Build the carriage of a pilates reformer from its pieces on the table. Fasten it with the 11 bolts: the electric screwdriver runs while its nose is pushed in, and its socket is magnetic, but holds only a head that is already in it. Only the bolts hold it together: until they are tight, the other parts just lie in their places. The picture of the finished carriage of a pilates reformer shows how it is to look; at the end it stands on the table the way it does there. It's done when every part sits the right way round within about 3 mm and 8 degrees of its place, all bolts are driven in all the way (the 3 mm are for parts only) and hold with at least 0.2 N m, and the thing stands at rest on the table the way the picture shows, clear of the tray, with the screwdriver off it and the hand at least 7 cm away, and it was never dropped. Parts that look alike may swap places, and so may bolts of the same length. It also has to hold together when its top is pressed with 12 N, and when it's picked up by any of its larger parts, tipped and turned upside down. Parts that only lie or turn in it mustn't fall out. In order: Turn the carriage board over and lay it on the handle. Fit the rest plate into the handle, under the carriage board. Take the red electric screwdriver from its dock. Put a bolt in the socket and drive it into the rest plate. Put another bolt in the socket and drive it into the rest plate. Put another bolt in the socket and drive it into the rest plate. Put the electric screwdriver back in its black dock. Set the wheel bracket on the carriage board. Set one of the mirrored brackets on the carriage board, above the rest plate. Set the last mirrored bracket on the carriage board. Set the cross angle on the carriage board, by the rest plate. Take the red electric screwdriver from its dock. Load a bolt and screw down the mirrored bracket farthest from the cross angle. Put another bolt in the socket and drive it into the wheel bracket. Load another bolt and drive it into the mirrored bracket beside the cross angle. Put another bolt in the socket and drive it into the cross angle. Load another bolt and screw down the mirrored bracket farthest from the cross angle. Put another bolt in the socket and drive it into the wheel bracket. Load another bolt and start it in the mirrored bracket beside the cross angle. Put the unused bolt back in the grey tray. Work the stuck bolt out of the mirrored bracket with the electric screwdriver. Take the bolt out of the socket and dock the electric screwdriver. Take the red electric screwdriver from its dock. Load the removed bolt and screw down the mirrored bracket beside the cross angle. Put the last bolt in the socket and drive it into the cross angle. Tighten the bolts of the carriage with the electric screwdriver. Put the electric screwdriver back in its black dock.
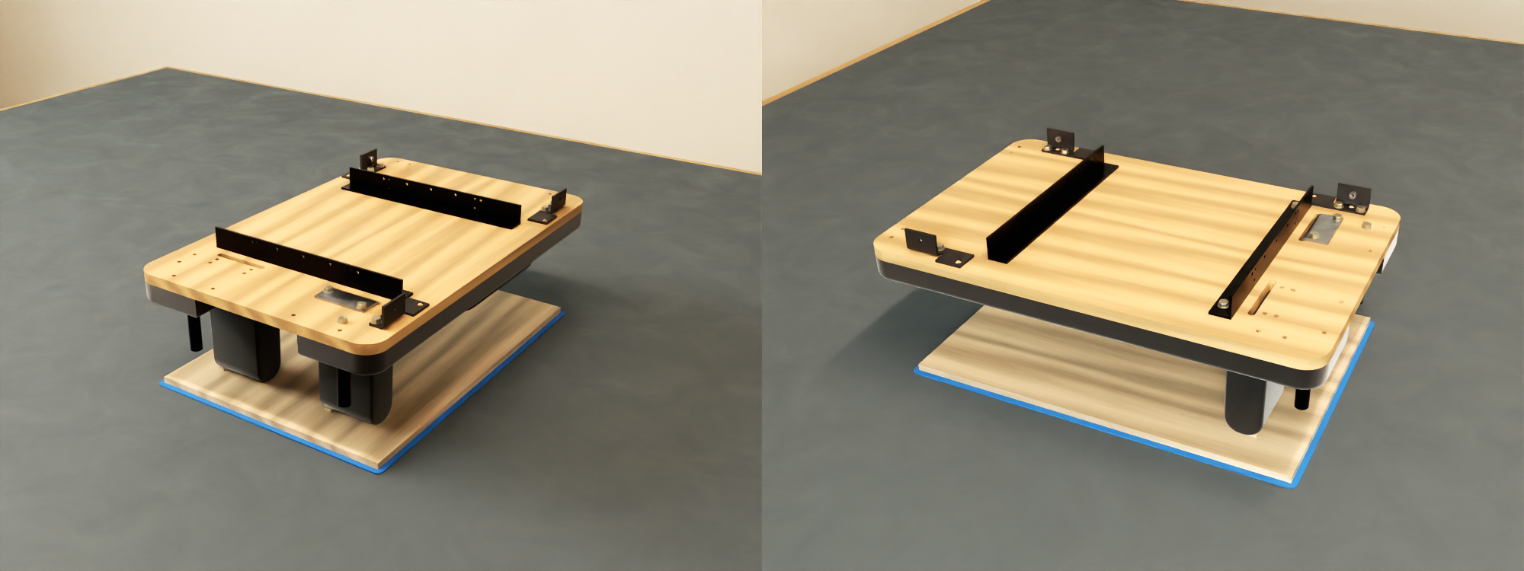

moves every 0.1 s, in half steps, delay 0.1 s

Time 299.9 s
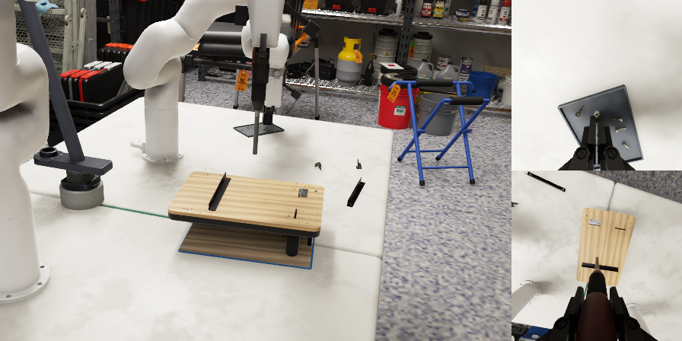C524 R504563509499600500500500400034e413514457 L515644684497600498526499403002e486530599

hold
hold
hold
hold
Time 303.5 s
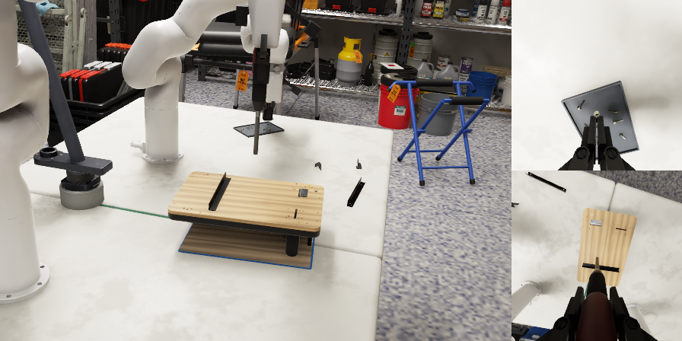C524 R504564511499600500500500400034e414514458 L516639682498600499522499402002e484529597

R505506515 L513474452502530497500
R504506516 L519476435500542496500
R503504511 L520482420499552495500e438472472
L525486408498558492500
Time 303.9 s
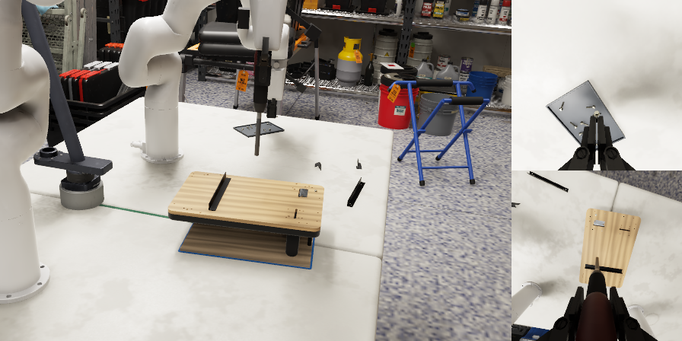C524 R505565514498600500500500400034e417515458 L520635667501600499489499401002e472523591

L526490398498562492500
L526492398497562494500
L524492397495564493500e444486484
L525490399495564493500
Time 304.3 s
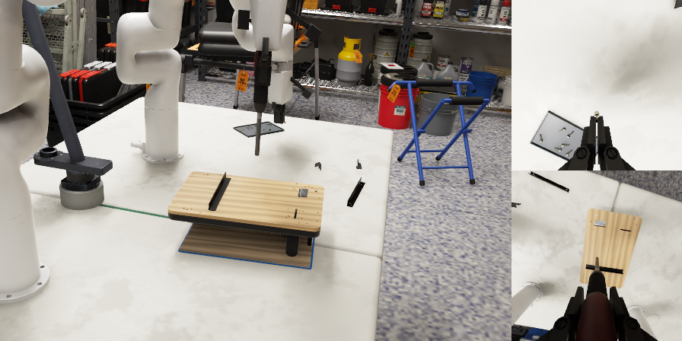C524 R505565514498600500500500400034e417515458 L525633649506600496451500413002e458518587

L526490398494564494500
L527488400493562496500
L526486402491562495500
L527484396491564495500
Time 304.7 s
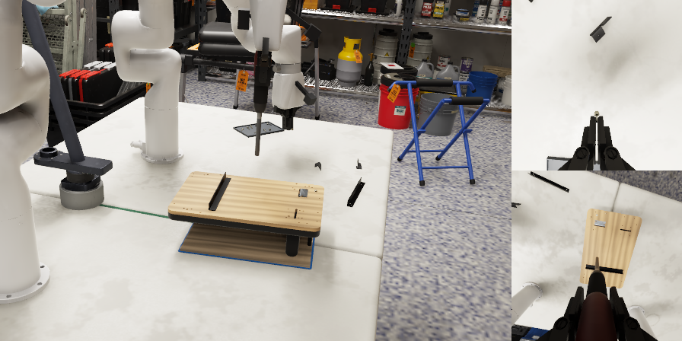C524 R505565514499600500500500400034e417515458 L532630625507599488414500449002e450517586

L523484396490560497500
L517486393486558497500
L507488396480552498500
L501488397474546497500
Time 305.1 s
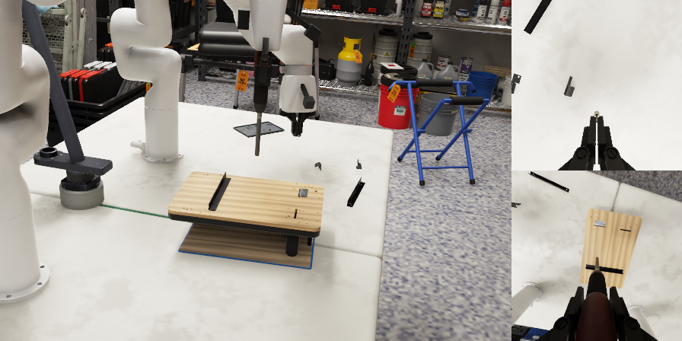C524 R505565514499600500500500400034e417515458 L535627606502597478401499484002e447515590

L489486397467536497500
L479486396461528501500
L470486395457524503500
L466486398456522505500
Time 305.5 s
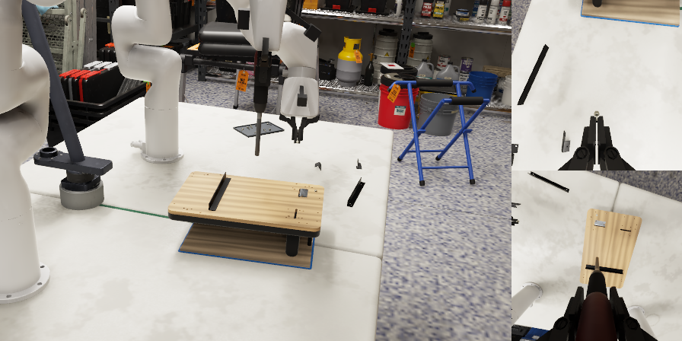C524 R505565514499600500500500400034e417515458 L532625584495588454400499508002e446513597

L466484398455520507500
L466484398456520509500
L466484398457522510500e557510631
L466484398456522512500e572528633
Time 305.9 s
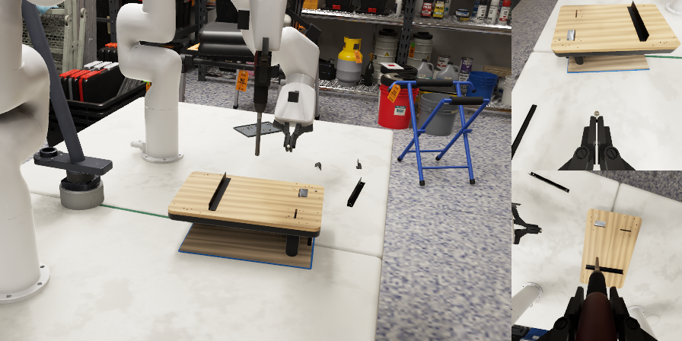C524 R505565514499600500500500400034e416515458 L525622562482569430403499524002e454513617

L468484399457520515500
L469486402459520516500
L466486402459520516500e596568566
L465486404461520517500
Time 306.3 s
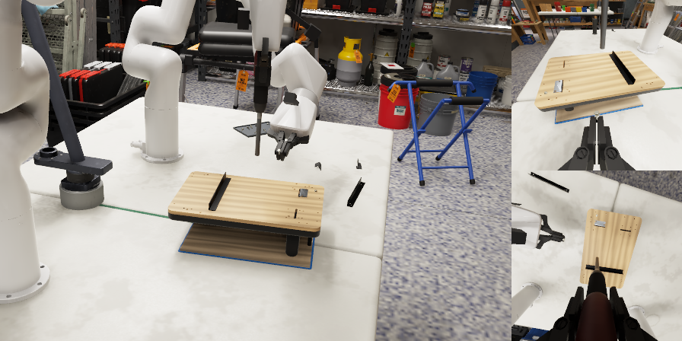C524 R505565514499600500500500400034e416515458 L518619541464542417408499540002e472525637

L465486411468516516500
L465490420474514513500e568558502
L471494433482508508500
L475502447490504506500
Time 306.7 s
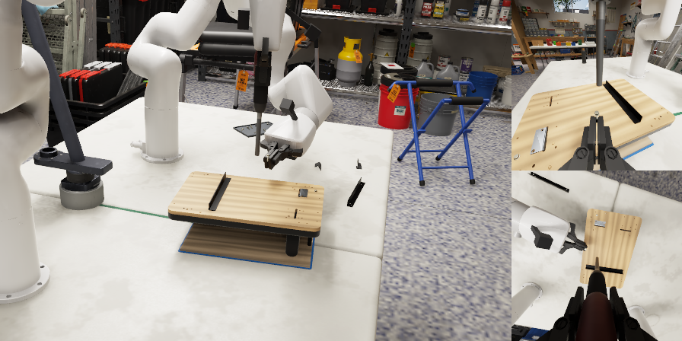C524 R505565514499600500500500400034e416515458 L511617523451521415413499550002e488538639

L482504462495502504500
L486504476
L494502487
hold
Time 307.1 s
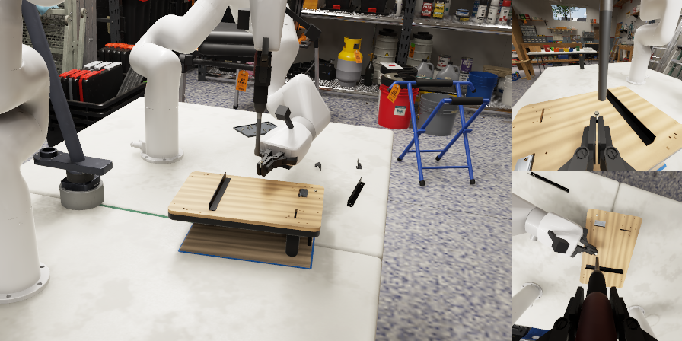C524 R505565514499600500500500400034e416515458 L509618517450518415414499551002e491541638

hold
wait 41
L498498499
L496494500
L493488501
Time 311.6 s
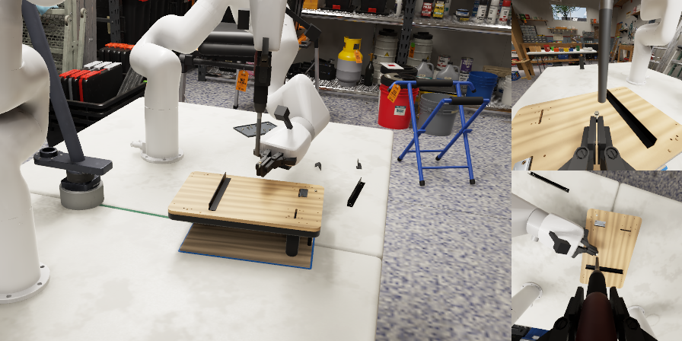C524 R505565514499600500500500400034e416515458 L508617517450518415414499551002e491541638

L493486501
L496486500e490486497
L497490501
L497492501
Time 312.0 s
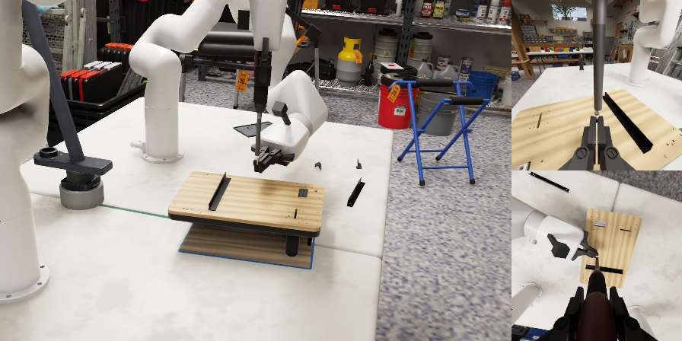C524 R505565514499600500500500400034e417515458 L507614517450519415414499550002e489538637

hold
hold
hold
L500498500
hold
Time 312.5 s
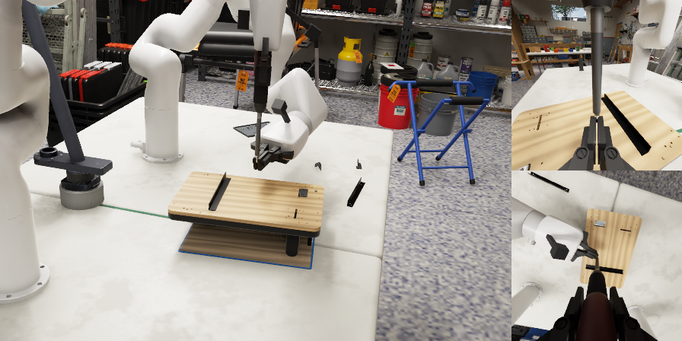C524 R505565514499600500500500400034e417515458 L507614517450519415414499550002e488538638

hold
L500500500
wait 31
L498498499
L499498497
hold
L499500497
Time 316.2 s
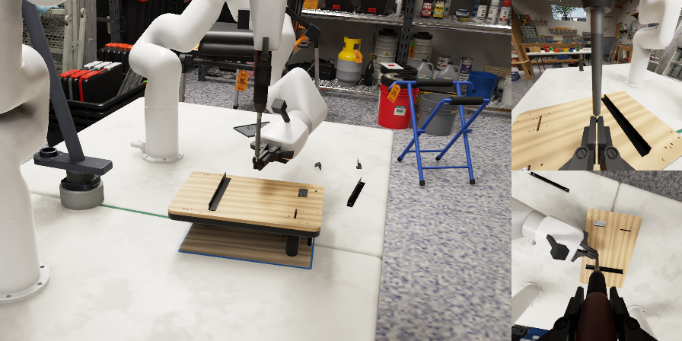C524 R505565514499600500500500400034e417515458 L507614517450519415414499550002e488538637

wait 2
L500498500
R500498500500508500500 L501498503
R500500500500526500500
R500500500500540500500
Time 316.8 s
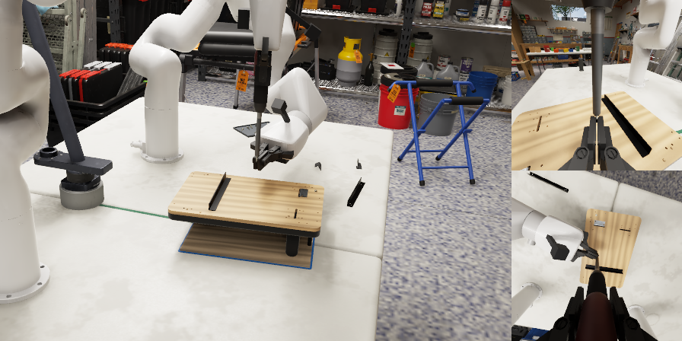C524 R505565514499600500492500400034e417515458 L507613517450519415414499551002e488538638

R500498500500546500500
R498498499498546499500
R499498497500546500500
R499498497500548500500
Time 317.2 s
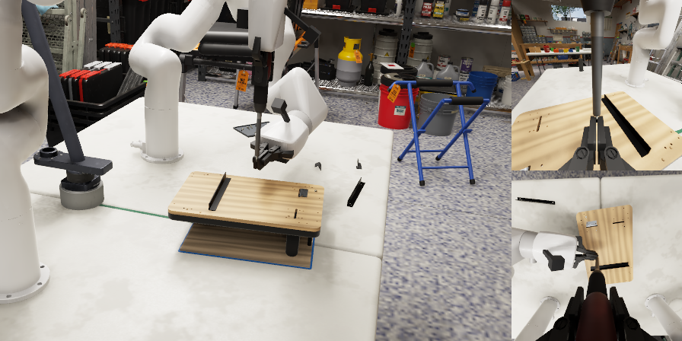C524 R505565514499600500463500407034e416514458 L507613517450518415414499551002e488538638

R499498497499546502500
R498498499497546501500 L500500500
R500498500497548501500
R500498500497548501500
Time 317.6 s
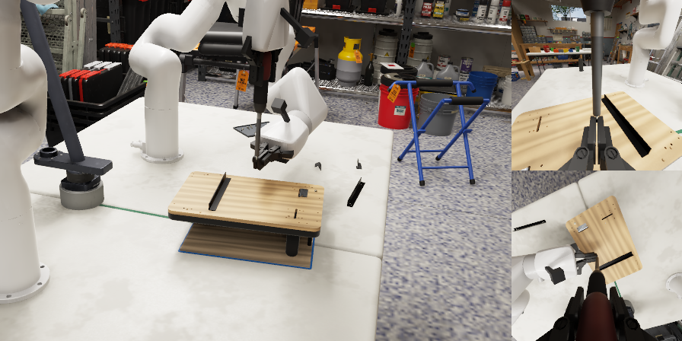C524 R505565514499600500434500425034e416514458 L507613517450519415414499551002e488538638

R498498499500544500500
R498498499500540500500
R500498500499536502500
R499498502499526502500
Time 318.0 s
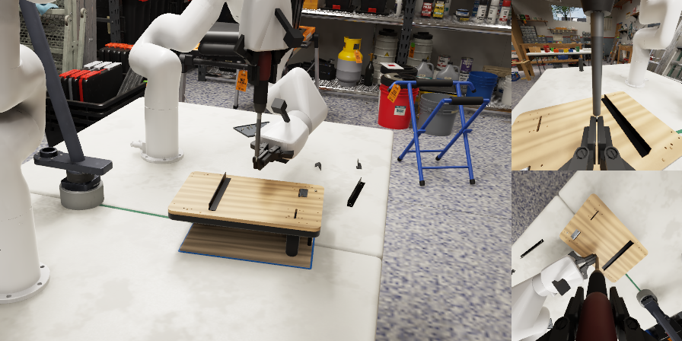C524 R505565514499600500412499452034e416514458 L507613517450518415414499551002e488538638

hold
hold
hold
R500498500
hold
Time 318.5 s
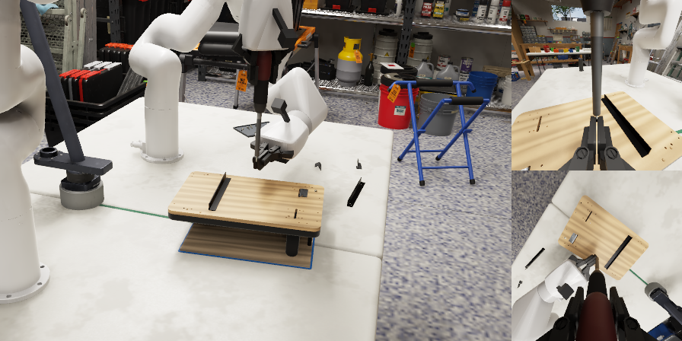C524 R505565514499600500410500457034e415514458 L507613517450519415414499551002e488538638

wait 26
R500498500500502500500
hold
L500498500
hold
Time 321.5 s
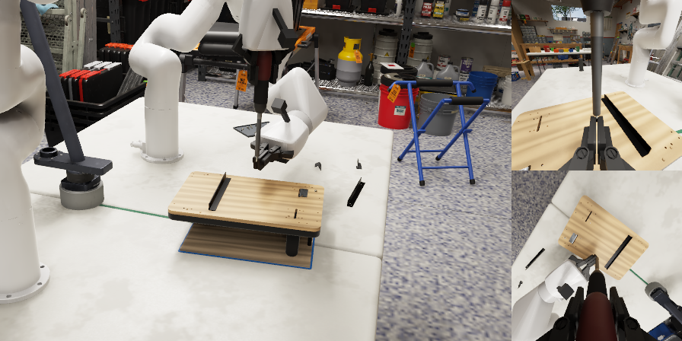C524 R505565514499600500409500458034e415514458 L507613517450519415414499551002e488538638

hold
L500498500
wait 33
L500500500
hold
L500502500
hold
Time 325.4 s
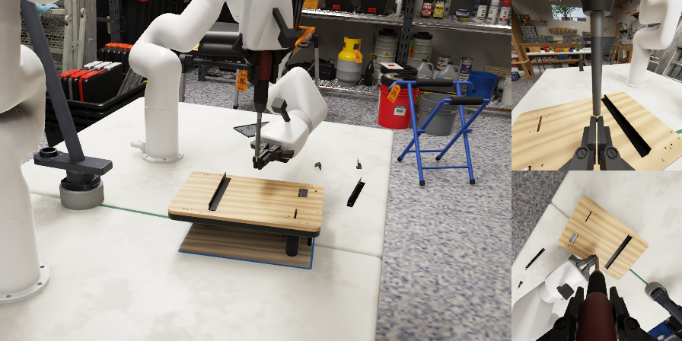C524 R505565514499600500409500458034e415514458 L507613517450519415414499551002e488538638

L500502500
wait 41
L500502500
hold
hold
hold
hold
hold
hold
hold
hold
hold
hold
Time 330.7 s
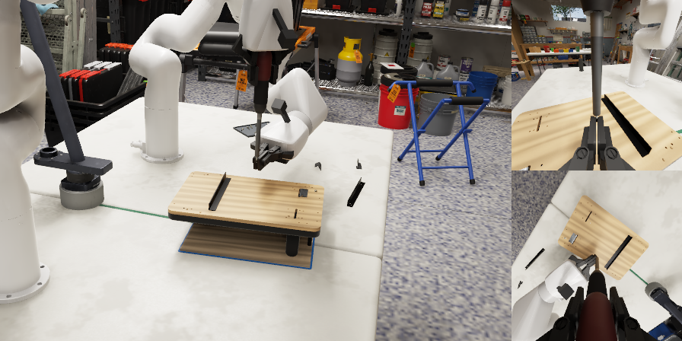C524 R505565514499600500409500458034e415514458 L507614517450518415414499551002e489538638

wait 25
L500500500
hold
hold
L500500500
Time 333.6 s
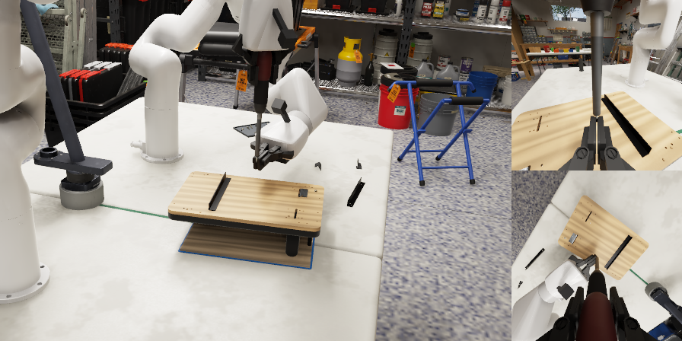C524 R505565514499600500409500458034e415514458 L507613517450518415414499551002e489538638

hold
hold
hold
hold
L500500500
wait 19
L500500500500500500514
L500500500500500500503
hold
hold
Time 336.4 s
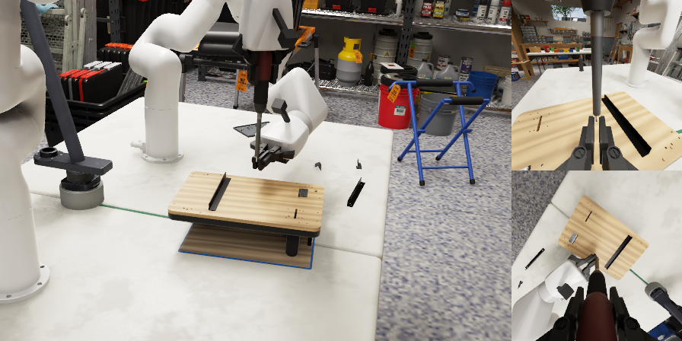C524 R505565514499600500409500458034e415514458 L507613517450518415414499550008e488538638

hold
L503500506
L507498516
L518494529
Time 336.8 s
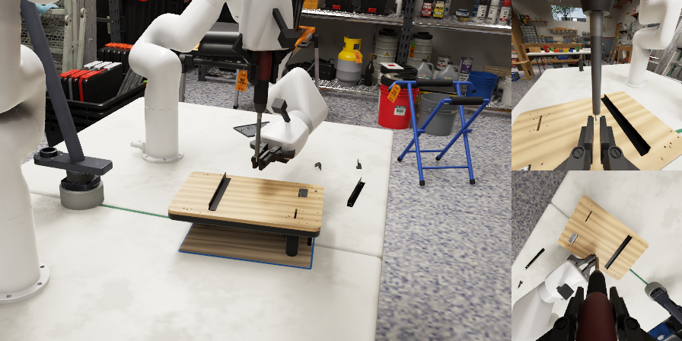C524 R505565514499600500409499458034e415514458 L507613518450519415414499550008e488538638

L524490539e482486511
R506500501500492500500 L531494555505498496500
R515502502500480500500 L533498567511496493500
R531508502500464500500 L536504578518494489500
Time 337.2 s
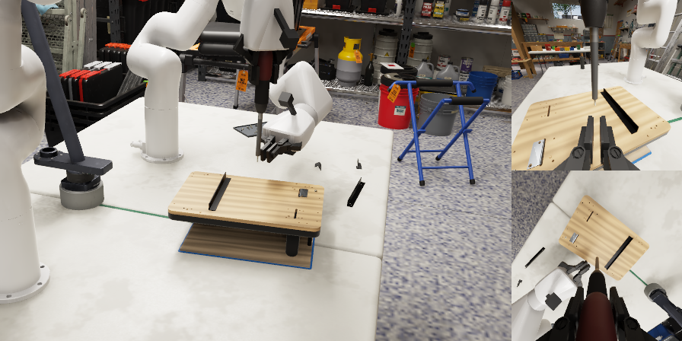C524 R507566514499600500414499449034e417515458 L514612532453525415412499548008e482534641

R547510502500450500500e550518494 L533508583526492487500e436448487
R559516501500436500500 L536514590532488484500
R566516501501428498500 L534516590538488482500e422438451
R567518504503424499500 L534522598540488482500
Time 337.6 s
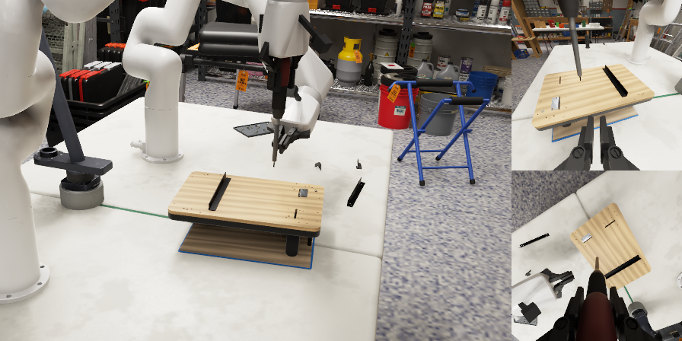C524 R518569514499600500442500419034e429520458 L520615548463547419409499541008e467522635

R567520504502422501500 L535518600543488481500e424448415
R559524501500432500500 L534518602544486484500
R550524501501444498500 L532516597544486484500
R536526502501460498500 L536520603546486485500
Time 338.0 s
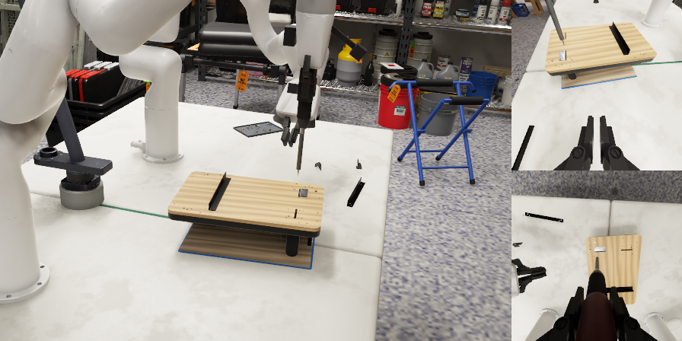C524 R530574515499600500488500401034e442529460 L527618570479574436405499530008e452513615

R523528499501476498500 L535516600545488486500e471496414
R511522501501488498500 L534516602544486488500
R504516500 L531518603545486489500
R501508498 L524520599542486492500
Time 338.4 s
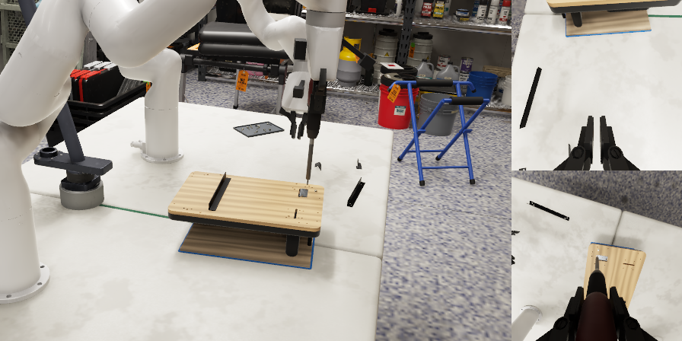C524 R534579515499600501500501400034e445530460 L534622592491592462402499520008e448513600

L519518600536486493500e499504477
L506516602529486494500
L498516605523486497500
L487514600515486497500
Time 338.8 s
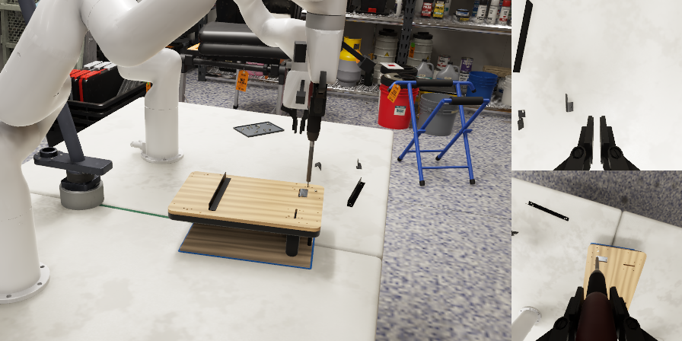C524 R534580515499600501500501400034e444530459 L535626616497598483400499509008e449514596

L477514602513484498500
L473514600510486499500
L472516602510486499500e508496526
L472516602509486500500
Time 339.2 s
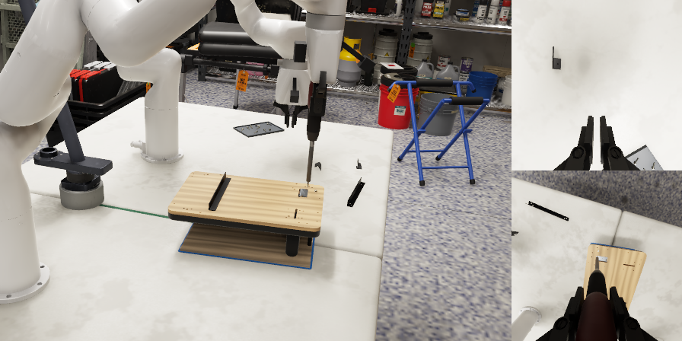C524 R534580515499600501500501400034e444530459 L529629635499599489400499499008e450513598

L475514601509486500500
L477514602510486499500
L476516603512486500500
L475518601511486501500
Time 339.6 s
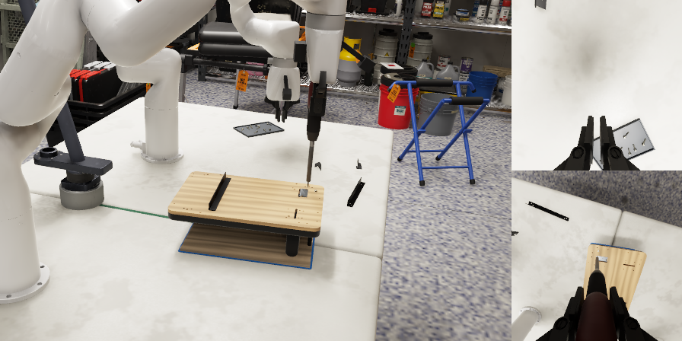C524 R534580515499600501500501400034e444530459 L523632659499600497401499488008e451512610

L478516600511486501500e465506623
L479520589509488500500
R500498500 L482526577507490499500
L484530556506492501500
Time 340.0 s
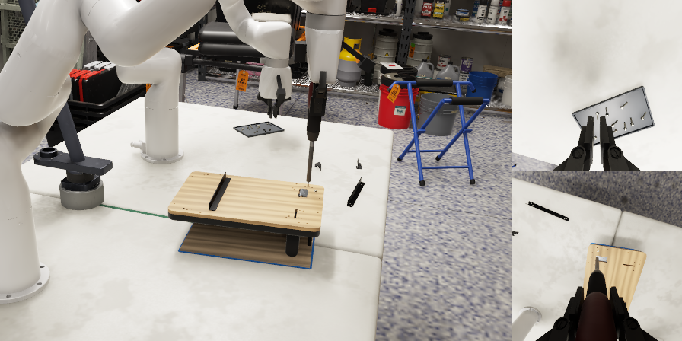C524 R534580514499600501500501400034e444530459 L518636675499600501402499480008e444515633

L492530534504494500500
L497530517
L499524506
L504514498
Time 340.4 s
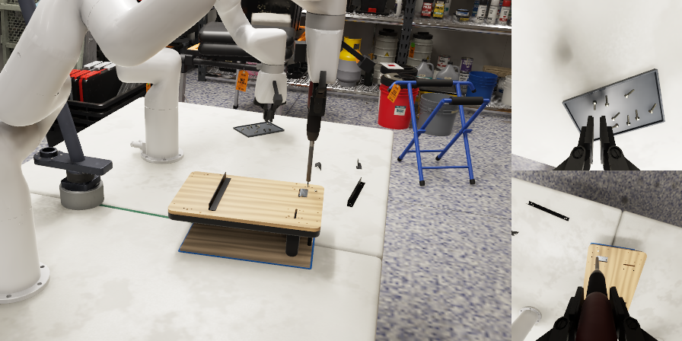C524 R534580515499600501500501400034e444530459 L517642680499600503403499477008e444518641

L503506499502500501500
L500502500
hold
hold
hold
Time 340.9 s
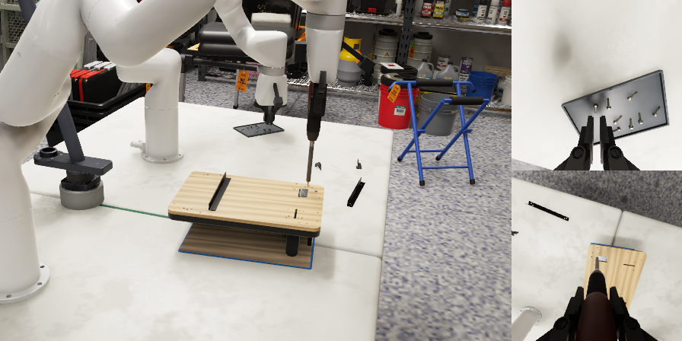C524 R534580515499600501500501400034e444530459 L517643680498600503403499477008e444518642

hold
hold
hold
hold
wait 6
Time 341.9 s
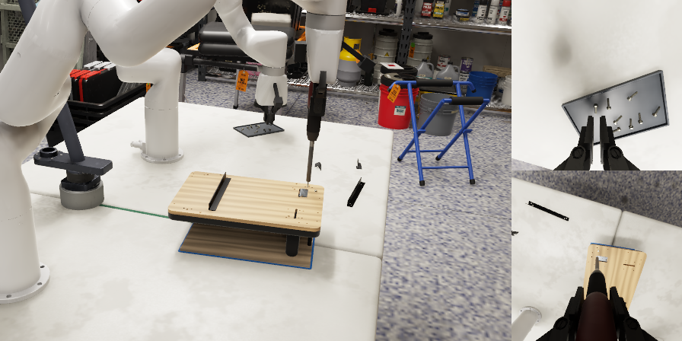C524 R534580515499600501500501400034e444530459 L517643680498600503403499477008e444518642

hold
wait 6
R497500501
R497502501
R498502499
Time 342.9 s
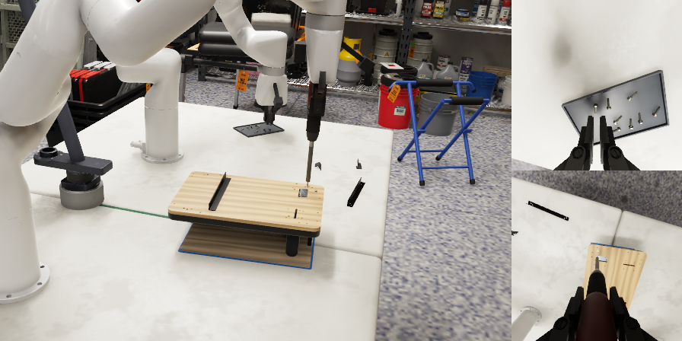C524 R533580515499600501500501400034e444530459 L517643680498600503403499477008e444518642

R498504499
R498506499
R497508501
R500506500
